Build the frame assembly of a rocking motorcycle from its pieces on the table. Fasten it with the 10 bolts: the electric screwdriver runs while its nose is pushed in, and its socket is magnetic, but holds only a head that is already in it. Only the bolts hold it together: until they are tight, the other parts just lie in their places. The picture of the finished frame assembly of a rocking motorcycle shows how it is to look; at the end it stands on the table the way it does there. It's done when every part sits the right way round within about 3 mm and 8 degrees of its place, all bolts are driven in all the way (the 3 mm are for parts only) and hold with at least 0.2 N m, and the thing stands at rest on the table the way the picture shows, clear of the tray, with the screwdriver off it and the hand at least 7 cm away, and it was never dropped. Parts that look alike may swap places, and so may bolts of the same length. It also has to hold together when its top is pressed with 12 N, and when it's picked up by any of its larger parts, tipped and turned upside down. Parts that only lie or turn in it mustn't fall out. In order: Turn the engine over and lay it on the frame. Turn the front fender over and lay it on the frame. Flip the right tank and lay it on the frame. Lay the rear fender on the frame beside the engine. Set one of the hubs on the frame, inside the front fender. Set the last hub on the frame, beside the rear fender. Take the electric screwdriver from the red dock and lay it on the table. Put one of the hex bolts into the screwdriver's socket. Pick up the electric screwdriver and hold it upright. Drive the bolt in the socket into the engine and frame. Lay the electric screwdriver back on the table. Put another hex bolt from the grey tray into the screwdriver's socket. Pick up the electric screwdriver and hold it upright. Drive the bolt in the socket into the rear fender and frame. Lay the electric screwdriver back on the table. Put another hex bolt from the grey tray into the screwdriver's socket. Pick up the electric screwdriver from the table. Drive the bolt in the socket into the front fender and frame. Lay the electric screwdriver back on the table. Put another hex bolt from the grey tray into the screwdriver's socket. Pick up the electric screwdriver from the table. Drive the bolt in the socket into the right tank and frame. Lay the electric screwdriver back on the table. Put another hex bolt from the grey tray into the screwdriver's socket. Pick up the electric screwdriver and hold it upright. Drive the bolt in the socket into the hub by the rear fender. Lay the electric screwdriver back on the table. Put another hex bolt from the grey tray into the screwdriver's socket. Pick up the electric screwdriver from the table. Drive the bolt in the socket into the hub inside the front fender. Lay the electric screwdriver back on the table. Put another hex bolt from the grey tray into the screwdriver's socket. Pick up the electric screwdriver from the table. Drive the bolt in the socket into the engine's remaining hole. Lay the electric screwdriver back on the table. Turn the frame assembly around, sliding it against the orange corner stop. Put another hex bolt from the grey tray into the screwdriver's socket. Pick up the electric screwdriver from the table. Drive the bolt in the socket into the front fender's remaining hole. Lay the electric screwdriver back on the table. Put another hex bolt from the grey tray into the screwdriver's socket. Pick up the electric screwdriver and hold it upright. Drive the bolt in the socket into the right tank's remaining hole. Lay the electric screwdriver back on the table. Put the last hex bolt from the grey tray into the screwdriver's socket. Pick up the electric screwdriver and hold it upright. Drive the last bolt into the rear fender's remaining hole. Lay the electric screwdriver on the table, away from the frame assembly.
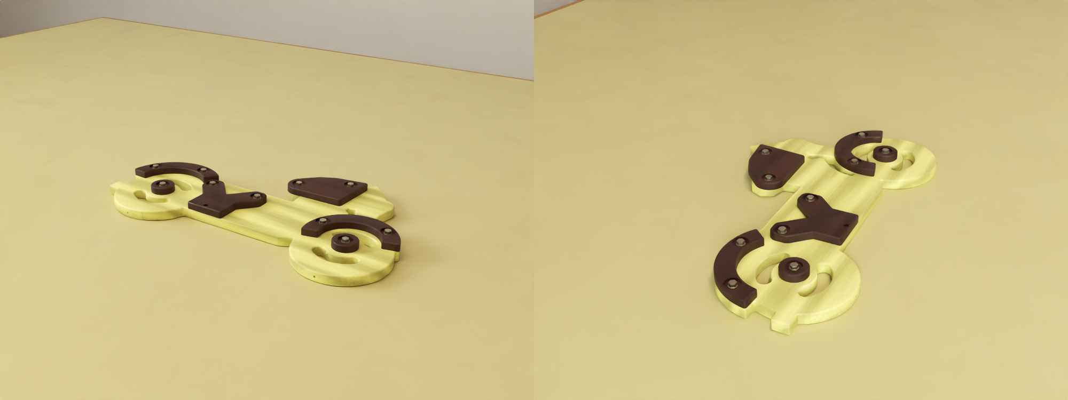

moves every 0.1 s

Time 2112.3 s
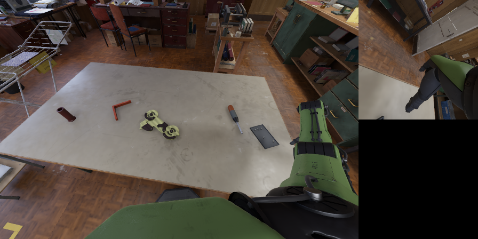C554 R666642313484592465587496451069t515488623i515601625m506543575r490540566e608588282 E495554

R504500495500501500500 B500500417
B500500418
R499499501 B500500421
R496499504500499500500 B500500424
R493499507500498499500 B500500430
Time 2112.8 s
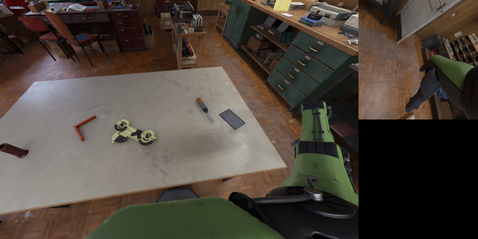C554 R666642312484592465587497451069t515488623i515601625m506543575r490540566e608588282 E495554

R490499509500497499500 B500500437
R487499512501497499500 B500500445
R485498514501496500500 B500500453
R483498516502496500500 B500500462
R482499517502495500500 B500500472
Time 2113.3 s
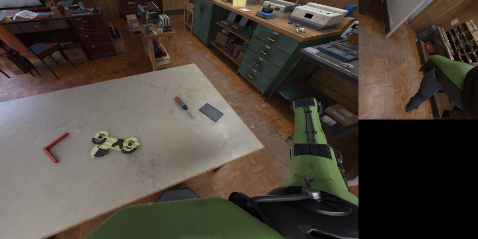C554 R660641319487593466590497456069t515488623i515601625m506543575r490540566e606591282 E495554

R480499517502495500500 B500500483
R480498517502494501500 B500500493
R480498517502495501500
R484499513502496501500
R491499508
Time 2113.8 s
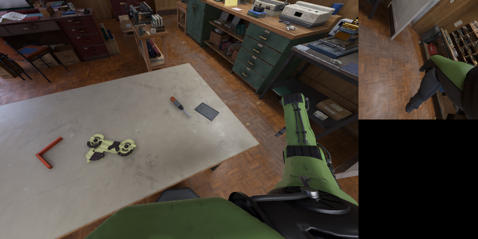C554 R650641327489594469594499465069t515488623i515601625m506543575r490540566e603595282 E495554

R495500505501499501500
R498500502
hold
hold
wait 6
R499500500t500506501i500499500
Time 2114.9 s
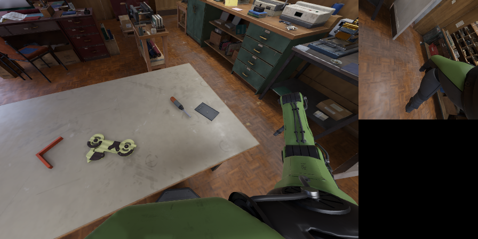C554 R649641328489594469594500466069t515488623i515601625m506543575r490540566e603595282 E495554

R495502505500497501500t500515501i500490500
R489504511501494503500t500516499i500490500
R483506517502490504500t500513494i500493498
R478508522502487505500t500511487i500491488
R473509525502485506500t500510485i500488482
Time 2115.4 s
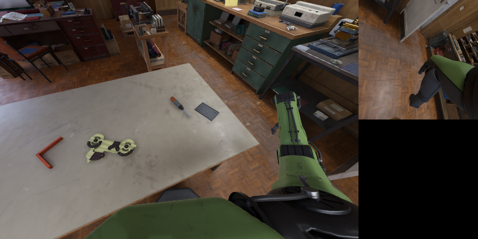C554 R643643334487594470597506478041t515509618i515587623m506543575r490540566e600598284 E495554

R471508528503485507500t501512489i501490485
R470508529503484507500t501513494i501491493
R468507528503484506500i501490499
R468506527504484505500t501512499i501488500
R468504528504484505500t501506500i501494500
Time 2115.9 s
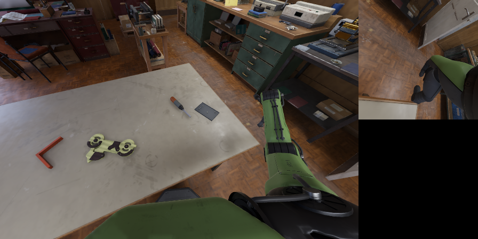C554 R627647348485594471598517507015t517526607i517568608m506543575r490540566e592602288 E495554

R467503528504483505500t501504500i501494500
R465501527504483505500t501500500i500499499
R464501526504484505500t500495499i501496498m500501498r500500499
R464500526505484504500t500499498i501493497m501500497r500500497
R463501525505484504500i501493498m501500497
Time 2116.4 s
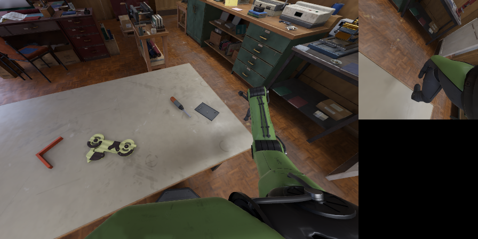C554 R609648362486595473589524538010t518528606i518562607m506544573r490540565e583605292 E495554

R463501524506484503500t500502499m500500497r500500497
R463500523506484503500t500503500i500499500m500500497r500500497
R463501522506484503500m500500497
R461500523507484503500i499505502m500500502r500500504
R460500522508484502500t500501501m500500502
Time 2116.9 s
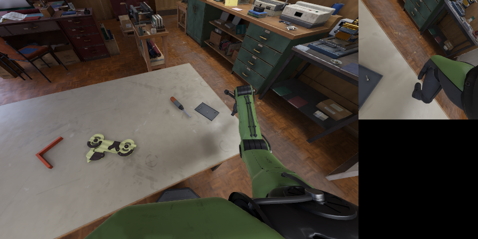C554 R590648373488597479573523564004t518532605i519559606m507543569r490540562e573608294 E495554

R459501521508484502500t500500501
R459502519508485502500m500500502
R458502519509485502500
R457501519509485502500m500500502
R456501519509485502500m500500502
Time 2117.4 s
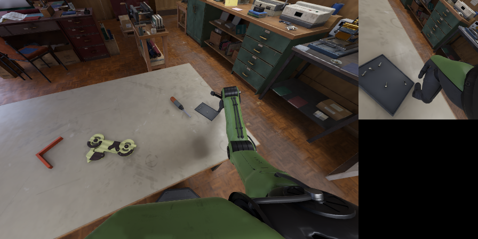C554 R568649383489599491551514585006t518532606i518562608m507543573r490540566e563612294 E495554

R455502519509486502500
R457503517509487502500
R460503515509488501500
R468507511507490501500
R478510507505493501500
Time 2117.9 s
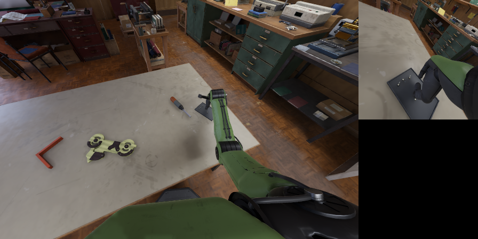C554 R549650391487599502531502595006t518532606i518562608m507543574r490540566e552614295 E495554

R488508504
hold
hold
hold
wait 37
R499502500
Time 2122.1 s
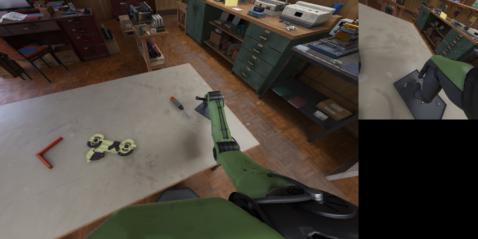C554 R545653393487599504528500596006t518532606i518562608m507543574r490540566e550614294 E495554

R494507501500499501500
R489513503
R491515503500499501500
R495514502
R497510500500500501500
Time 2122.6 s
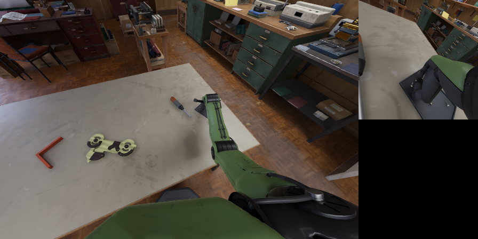C554 R541659394485599504526500597006t518532606i518562608m507543574r490540566e548614295 E495554

R499506500
R500503500500500500500
hold
Rt500500501
R500503499t500503501i500497501
Rt500502500i500498500
Rt501505498i501496498m500500498r500500498
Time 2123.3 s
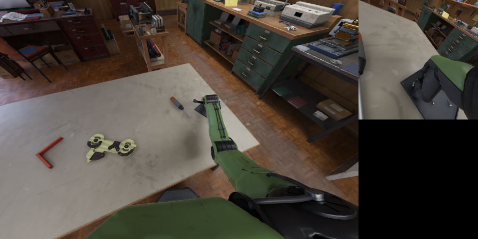C554 R541659394485599504526500597003t518534606i518561608m507543574r490540566e548614295 E495554

Rt500506497i501495497m500500497r500500497
Rm500500497
Rm500500497r500500497
Rt500502500i500498500m500500497r500500497
Rm500500497
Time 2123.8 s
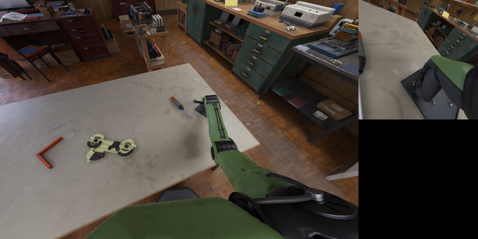C554 R541660394485599504526500597000t518540603i519556605m507543569r490540561e548614295 E495554

Rt500502500i500498500m500500497r500501497
Ri500498500m500500497
Rt500502500i500497500m500500497r500501497
Rt500503500m500500497
Rm500501498r500501498
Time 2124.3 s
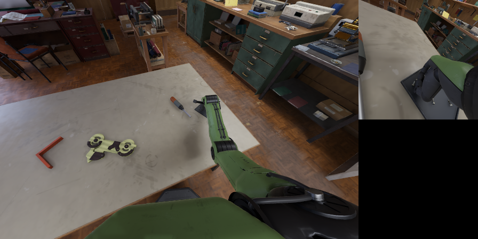C554 R541660394484599504526500597000t518541604i519554606m507543564r490542557e548614295 E495554

Rt501504499i501497499
Ri501496499m500501499r500501499
Rm500501499
R500498500t500503499i500497499
R499493500
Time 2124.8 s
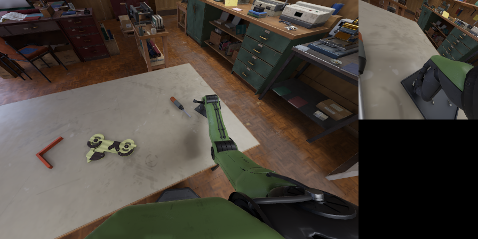C554 R541659394485599504526500597000t518541605i519554607m507545563r490543556e548614295 E495554

R500486500t500502499
R500479500
R500476500501500499500t500503499
R500477501
R500485501501499499500m500500501
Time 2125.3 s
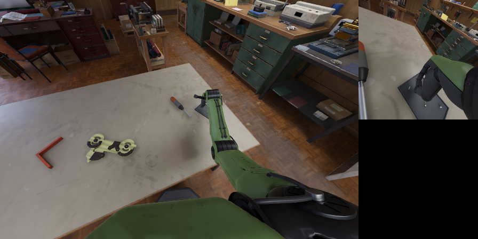C554 R541649394485599505526499597000t518541605i519554607m507545563r490543556e548614295 E495554

Rt500502499r500500501
R499499500500500500500
hold
R500500500
hold
hold
Rm500500501
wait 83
R500500499
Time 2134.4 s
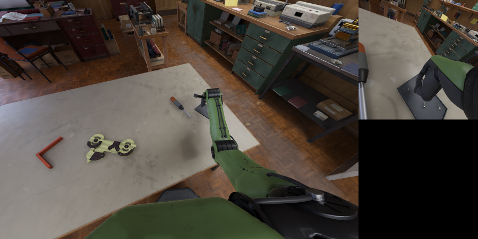C554 R541648394485599505526499597000t518541605i519554607m507545564r490543557e548614295 E495554

R504501494500503501500
R510502487500506502500
R516502478499510504500
R520501470499513505500
R522500464499515505500
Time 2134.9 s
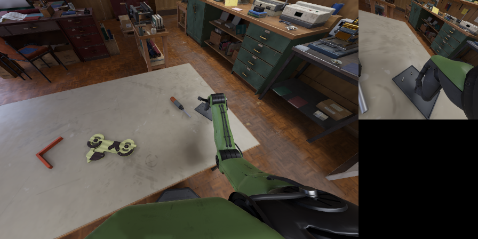C554 R548649384481598507541501591000t518541605i519554607m507545564r490543557e553619288 E495554

R522500460499516505500
R520498457499516505500
R518496455499516505500
R515493456499515504500
R512493457500514504500
